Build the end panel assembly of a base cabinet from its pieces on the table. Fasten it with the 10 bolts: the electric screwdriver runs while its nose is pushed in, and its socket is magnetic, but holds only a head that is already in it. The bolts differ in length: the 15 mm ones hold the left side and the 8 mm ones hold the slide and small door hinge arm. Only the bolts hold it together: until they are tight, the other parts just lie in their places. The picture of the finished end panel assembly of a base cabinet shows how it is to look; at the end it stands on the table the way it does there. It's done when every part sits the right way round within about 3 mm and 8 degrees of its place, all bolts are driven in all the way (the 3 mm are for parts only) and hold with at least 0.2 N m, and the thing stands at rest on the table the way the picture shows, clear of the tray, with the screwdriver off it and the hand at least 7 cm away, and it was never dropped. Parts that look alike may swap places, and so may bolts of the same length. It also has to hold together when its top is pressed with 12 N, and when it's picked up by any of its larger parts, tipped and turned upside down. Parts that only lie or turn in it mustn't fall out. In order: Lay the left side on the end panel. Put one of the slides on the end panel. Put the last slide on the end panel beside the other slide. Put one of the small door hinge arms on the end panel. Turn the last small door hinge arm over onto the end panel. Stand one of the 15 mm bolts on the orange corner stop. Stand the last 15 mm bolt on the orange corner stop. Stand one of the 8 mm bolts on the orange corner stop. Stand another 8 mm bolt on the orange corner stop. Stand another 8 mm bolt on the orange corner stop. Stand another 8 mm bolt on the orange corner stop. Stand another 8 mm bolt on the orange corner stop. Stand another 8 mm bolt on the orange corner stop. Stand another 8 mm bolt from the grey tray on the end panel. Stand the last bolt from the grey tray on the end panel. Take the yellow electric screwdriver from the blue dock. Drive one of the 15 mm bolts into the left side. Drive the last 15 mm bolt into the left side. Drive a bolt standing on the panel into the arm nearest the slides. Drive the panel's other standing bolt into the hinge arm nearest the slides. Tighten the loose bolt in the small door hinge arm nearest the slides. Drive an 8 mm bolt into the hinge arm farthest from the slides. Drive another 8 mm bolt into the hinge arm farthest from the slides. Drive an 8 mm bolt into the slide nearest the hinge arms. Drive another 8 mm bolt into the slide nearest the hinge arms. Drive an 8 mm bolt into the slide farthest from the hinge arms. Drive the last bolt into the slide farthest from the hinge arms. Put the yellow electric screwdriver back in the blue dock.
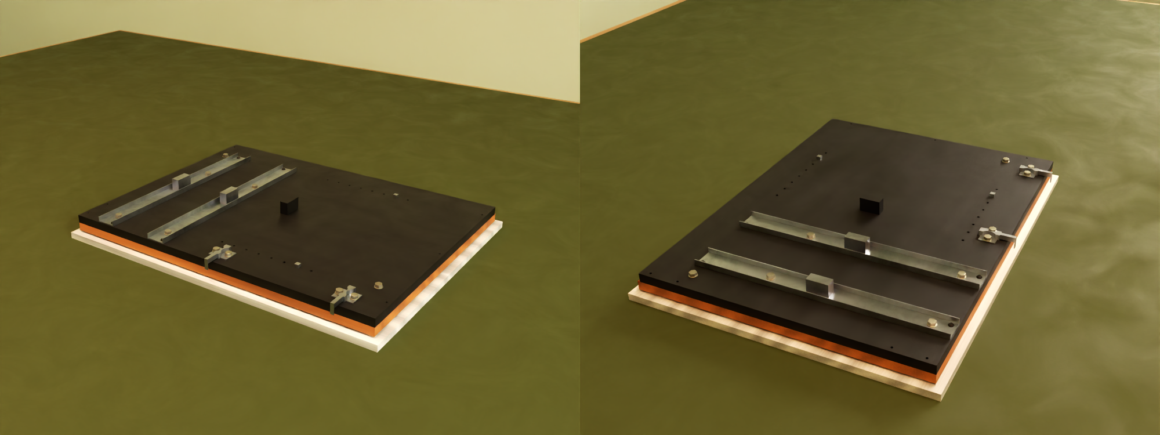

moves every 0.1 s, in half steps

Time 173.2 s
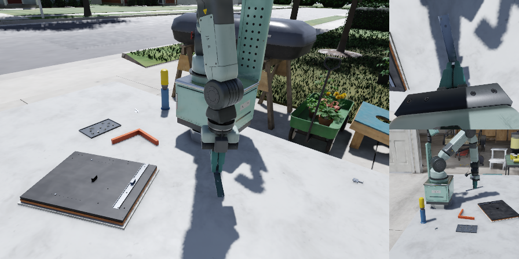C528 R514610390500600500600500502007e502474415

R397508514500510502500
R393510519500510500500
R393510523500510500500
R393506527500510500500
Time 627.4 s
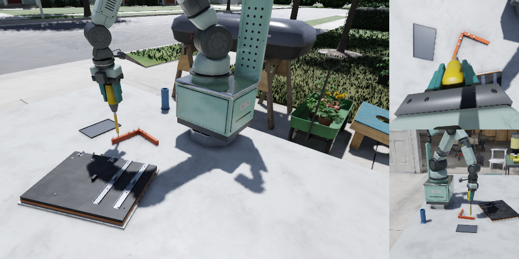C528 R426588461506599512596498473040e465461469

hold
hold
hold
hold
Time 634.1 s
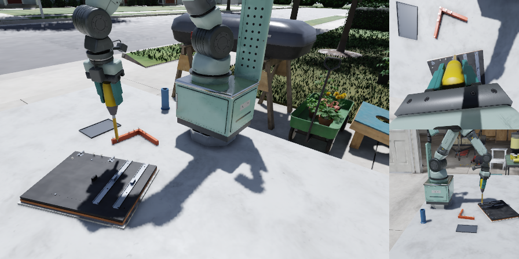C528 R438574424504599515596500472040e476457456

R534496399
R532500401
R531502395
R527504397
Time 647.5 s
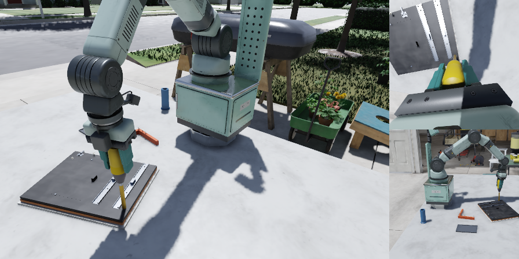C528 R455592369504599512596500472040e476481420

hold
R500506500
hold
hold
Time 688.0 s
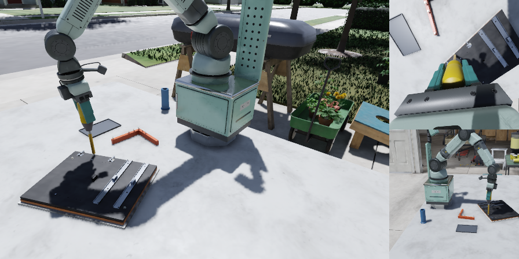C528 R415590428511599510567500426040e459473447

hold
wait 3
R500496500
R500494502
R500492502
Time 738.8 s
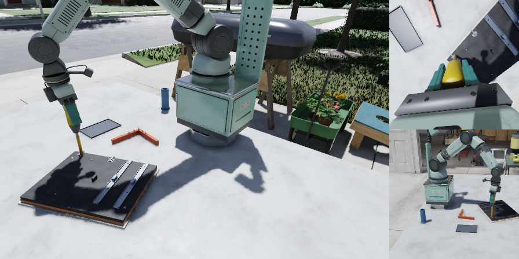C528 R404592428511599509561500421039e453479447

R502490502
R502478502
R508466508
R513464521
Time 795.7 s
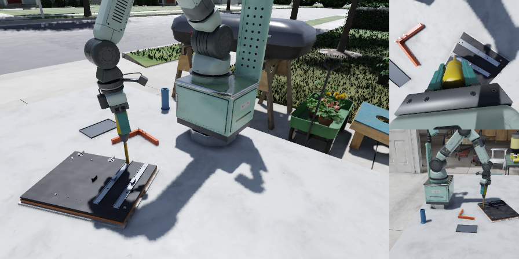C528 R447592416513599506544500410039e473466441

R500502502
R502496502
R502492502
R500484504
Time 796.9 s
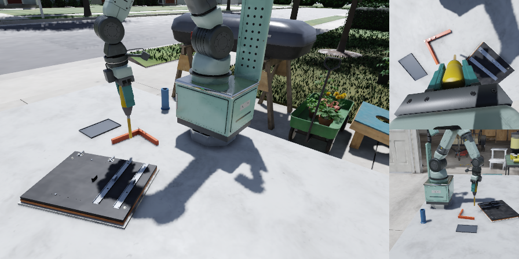C528 R445581443511599507557500418039e479455458

R512500597502482500500
R518506595502482500500
R520510589500482500500
R521514571500486500500
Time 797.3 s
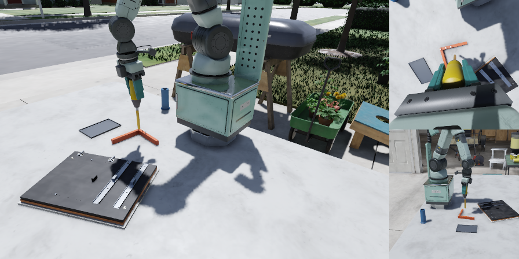C528 R449582460510599509567500425039e480453467

R520514551500490500500
R513512531502494500500
R505508514
R502504504500498500500
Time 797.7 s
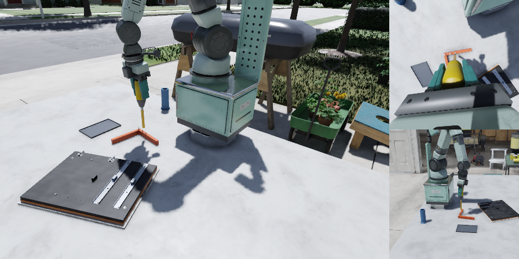C528 R452585468510599510570500429039e479453469

hold
hold
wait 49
R502502502
R506514504
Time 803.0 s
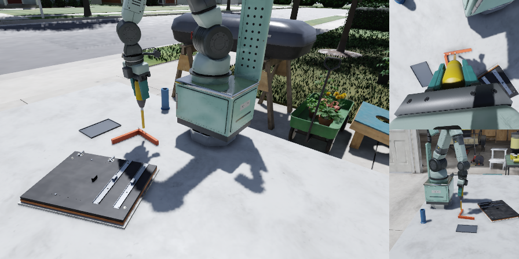C528 R452586468510599510571500429039e478453469

R510522506
R508516504500498500500
hold
R500498500
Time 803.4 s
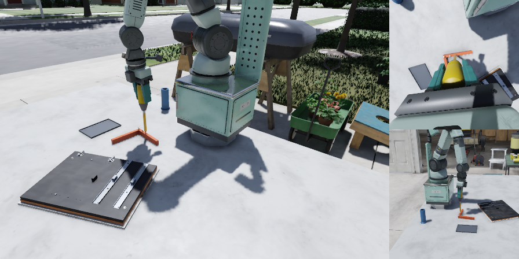C528 R453589469510599510571500430039e475455468

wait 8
R500500500
hold
hold
R500500500
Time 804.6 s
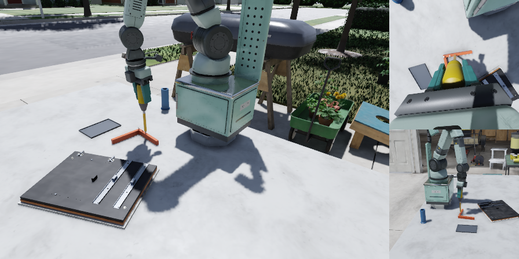C528 R453589469510599510571500430039e475455468

hold
R500500500
hold
R500500500
hold
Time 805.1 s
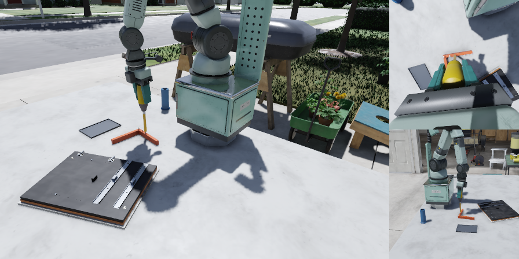C528 R453590469510599510571500430039e474455468

R500500500
R500500500
R500500500
R500500500
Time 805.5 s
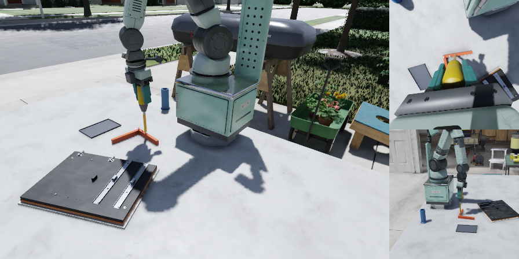C528 R453590469510599510571500430039e474455468

hold
R500500500
hold
R500498500
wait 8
R500496500
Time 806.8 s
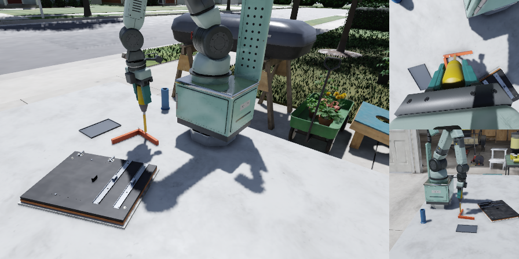C528 R453591469510599510571500430039e474455468

R500492500
R500488500
R500482500
R498476496
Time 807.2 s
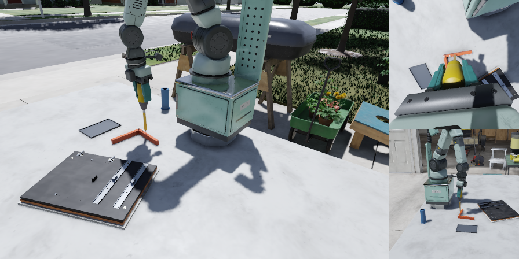C528 R453588469510599510571500430039e476454468

R491468488
R481466473
R472464457
R463468436
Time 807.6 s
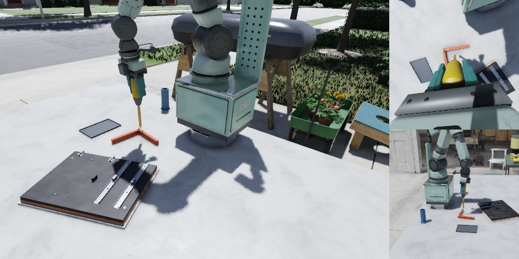C528 R448581462510599510571500430039e481452468

R459472420
R464480414
R472484411
R484488405
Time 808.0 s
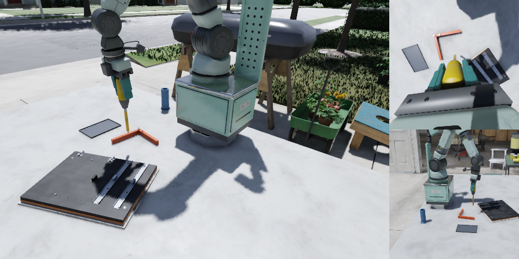C528 R441577443510599510571500430039e480454462

R494490400
R504494398
R509498392
R509504396
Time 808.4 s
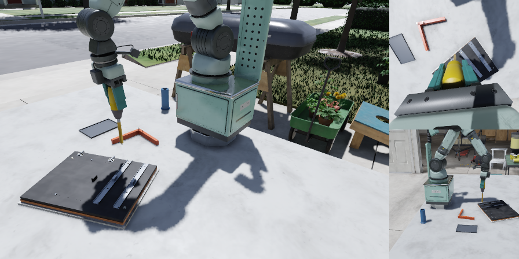C528 R442576420510599510571500430039e479457452

R505508396
R496510400
R490510401
R488516405
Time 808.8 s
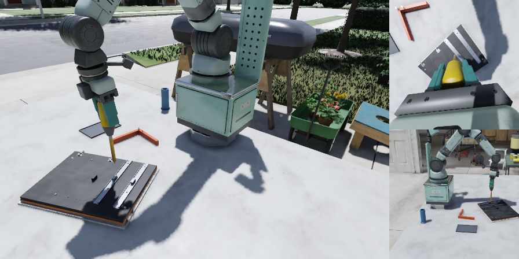C528 R441579398510599510571500430039e476465440

R488522411500500500500
R489526435
R492526458
R495524480
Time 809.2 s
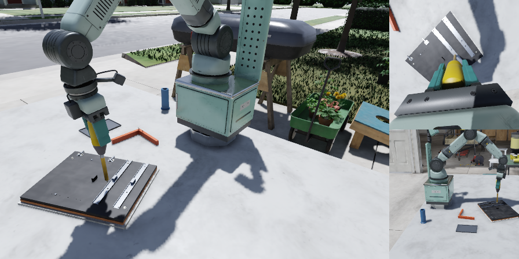C528 R439584386510599511571501430039e473474430

R498518494
R498514502
R500508502
R500504502
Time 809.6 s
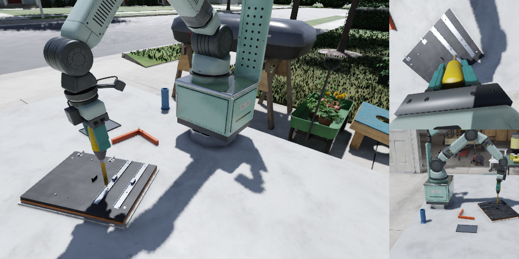C528 R439588386510599510571500430039e471476429

hold
hold
hold
hold
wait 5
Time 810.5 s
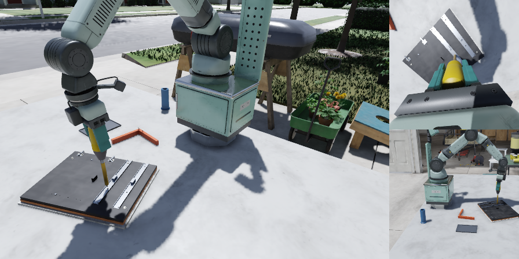C528 R439588386510599510571500430039e471476429

hold
hold
hold
hold
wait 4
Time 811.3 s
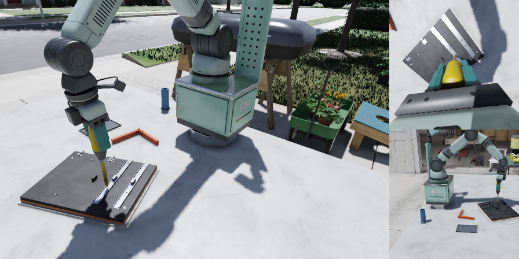C528 R439588386510599510571500430039e471476429

hold
hold
hold
hold
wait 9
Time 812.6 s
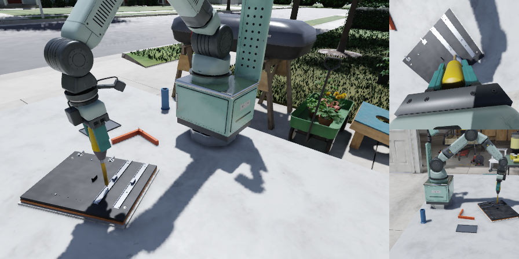C528 R439588386510599510571500430039e471476429

hold
hold
hold
hold
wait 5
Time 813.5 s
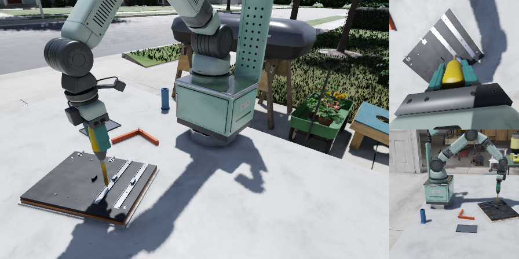C528 R439588386510599510571500430039e471476429

hold
hold
hold
hold
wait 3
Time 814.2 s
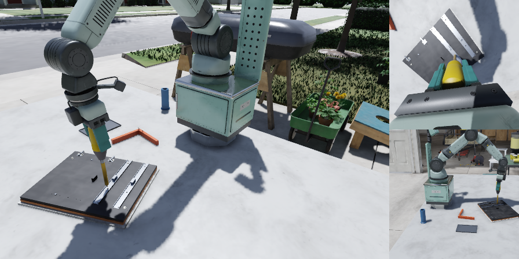C528 R439588386510599510571500430039e471476429

R500504500
R500508500
hold
hold
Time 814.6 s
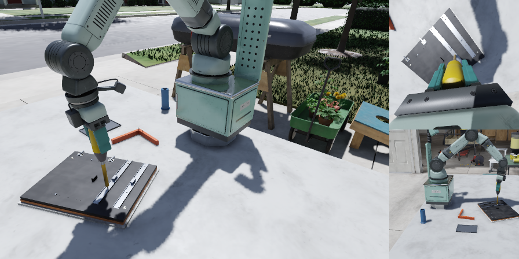C528 R439589386510599510571500430039e471477428

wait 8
R500500500
R500504500
R500506500
R500506500
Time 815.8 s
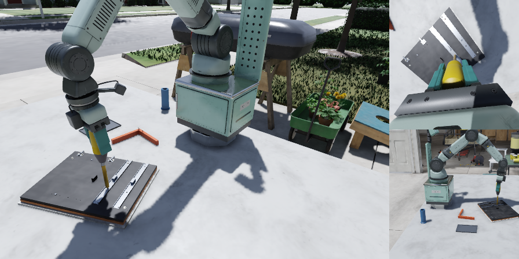C528 R439590386510599510571500430039e471477428

R500506500
R500506500
R500506500
R500510500
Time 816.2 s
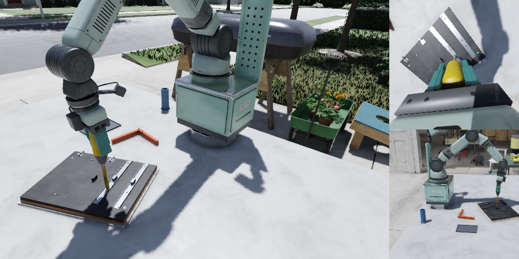C528 R439591386510599511571501430039e471478427

hold
hold
R500506502
hold
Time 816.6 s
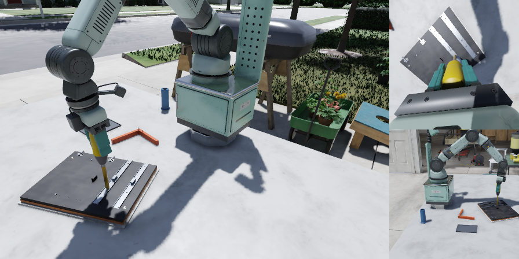C528 R439592386510599510571500430039e470478427

R500508500
hold
hold
hold
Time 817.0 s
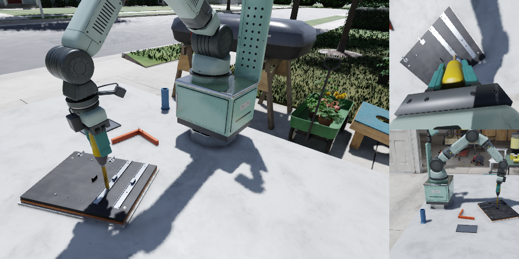C528 R439592386510599511571501430039e470478427

hold
hold
hold
hold
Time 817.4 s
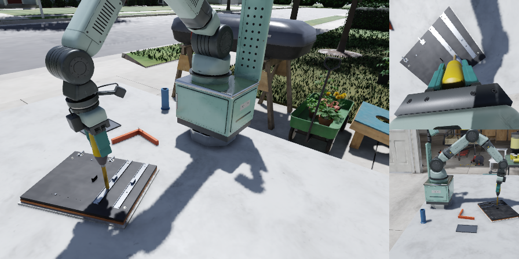C528 R439592386510599511571501430039e470478427

hold
hold
hold
hold
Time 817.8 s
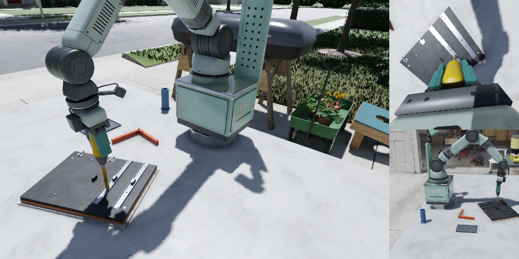C528 R439592386510599511571501430039e470478427

hold
R500506502
hold
R500506500
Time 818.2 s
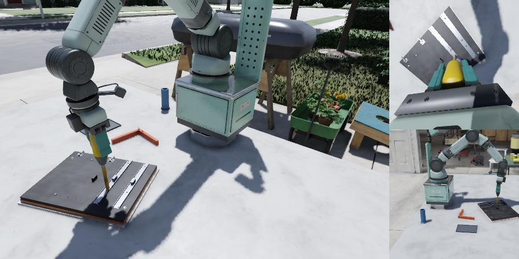C528 R439592386510599510571500430039e470478427

R500506500
hold
hold
hold
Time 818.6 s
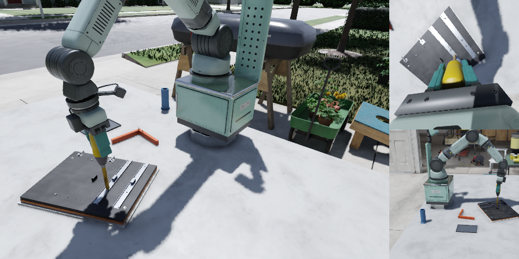C528 R439592386510599511571500430039e470478427

R500506500
hold
hold
hold
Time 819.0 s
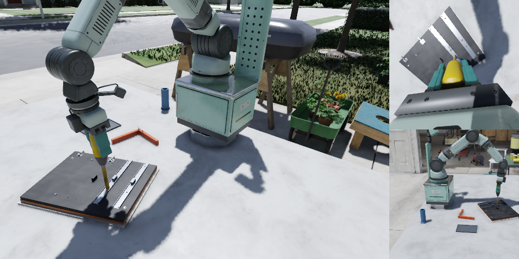C528 R439592386510599511572500430039e470478427

R500506500
hold
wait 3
R500508500
hold
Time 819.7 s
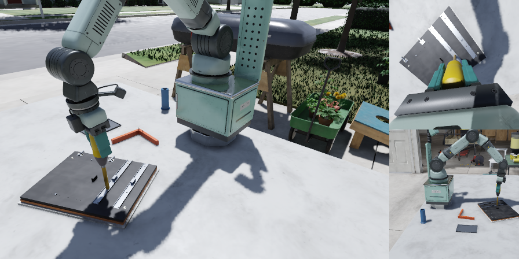C528 R439592386510599511571501430039e470479427

hold
hold
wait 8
Re506502492
hold
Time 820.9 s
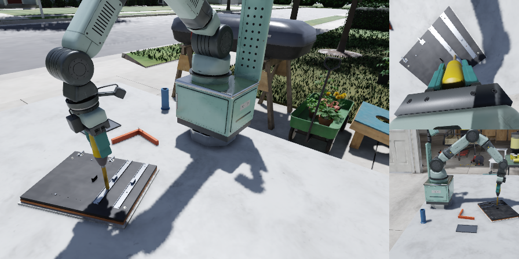C528 R439592386510599511571500430039e471479426

hold
hold
hold
hold
hold
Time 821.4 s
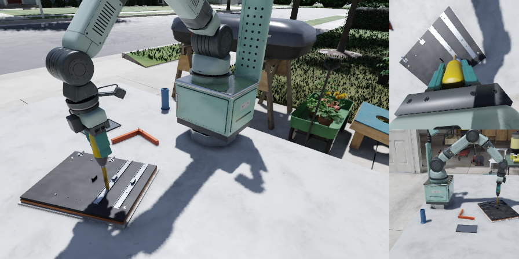C528 R439592386510599511571500430039e471479426

hold
hold
hold
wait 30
R502504500
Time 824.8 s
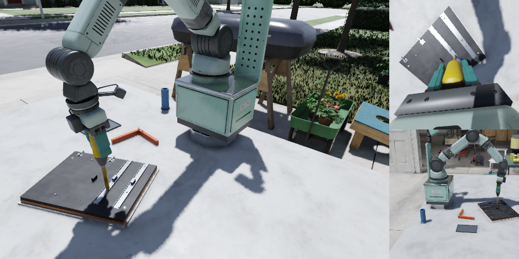C528 R439592386510599511571500430039e471479426

R502498500
R500494500
R500484502
R500472504
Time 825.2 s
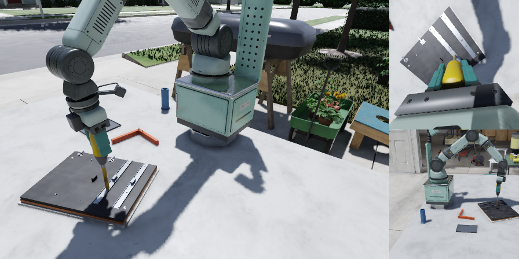C528 R439592386510599510571500430039e471477427

R499462518500498500500
R498464538500496500500
R501464560500492500500
R505466578500490500500
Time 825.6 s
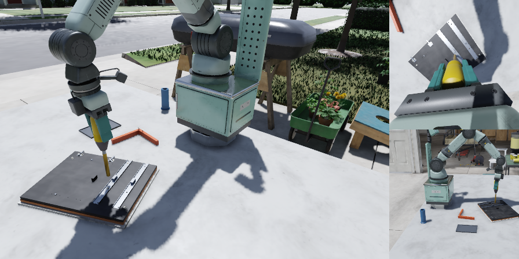C528 R439584394509599510573500432039e474470433

R506468594500490500500
R506474602502488500500
R503480604502488500500
R497484604500488500500
